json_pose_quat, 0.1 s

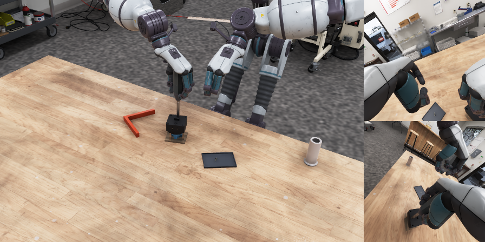R 657 -1 950, 0 -1 -100, 25 97 -1, 24, tips 13 34 152, 35 76 154, 9 81 155. L 712 154 1013, 19 -12 -98, -97 -19 -17, 2, tips 24 -42 133, 27 -74 136, 9 -54 93. Base. Camera 1772 676 1699, -71 -42 -56, -52 85 3
{"right": {"position": [0.657, -0.001, 0.950], "rotation": [0.001, 0.128, 0.992, -0.003], "gripper": 0.024, "thumb": [0.013, 0.034, 0.152], "index": [0.035, 0.076, 0.154], "middle": [0.009, 0.081, 0.155]}, "left": {"position": [0.712, 0.154, 1.013], "rotation": [0.016, -0.762, 0.638, -0.110], "gripper": 0.002, "thumb": [0.024, -0.042, 0.133], "index": [0.027, -0.074, 0.136], "middle": [0.009, -0.054, 0.093]}, "base": [0.000, 0.000, 0.000]}

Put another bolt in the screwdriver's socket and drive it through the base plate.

{"right": {"position": [0.657, -0.002, 0.937], "rotation": [-0.001, 0.129, 0.992, -0.007], "gripper": 0.008, "thumb": [0.023, 0.066, 0.142], "index": [0.031, 0.063, 0.149], "middle": [0.008, 0.063, 0.148]}, "left": {"position": [0.713, 0.154, 1.012], "thumb": [0.024, -0.043, 0.133]}}
